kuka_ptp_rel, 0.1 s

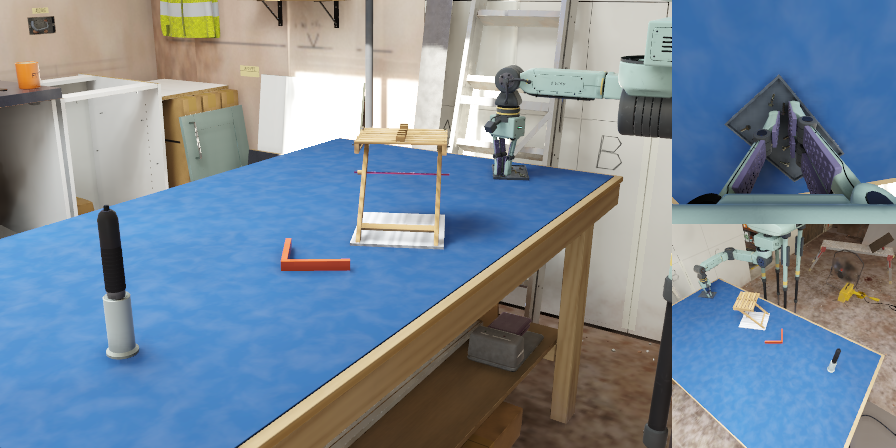R joints 83 88 -89 92 -92 91 -67, 665 -337 21, 0 0 -100, 97 -26 0, 11. Torso joints 615. Base. Camera -122 1554 529, 56 -77 -32, -81 -58 -1

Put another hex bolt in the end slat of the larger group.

GRIP(0.0)
